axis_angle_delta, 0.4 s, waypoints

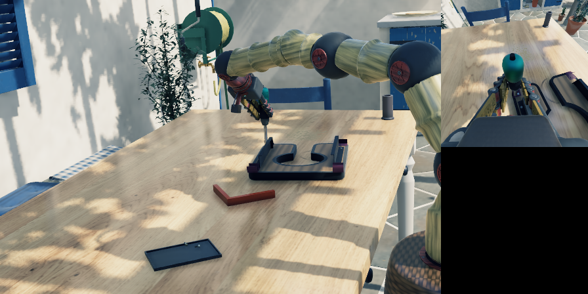R 652 -614 143, -9 -75 -65, -99 13 0, 30. Base. Camera 21 1320 591, 36 -89 -26, -93 -36 -8

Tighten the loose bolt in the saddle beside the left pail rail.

position: 0.0 -0.1 -0.1; rotation: 0.75 0.60 -0.28 0.4; gripper: 0.0
base: 0.0 0.0 0.0
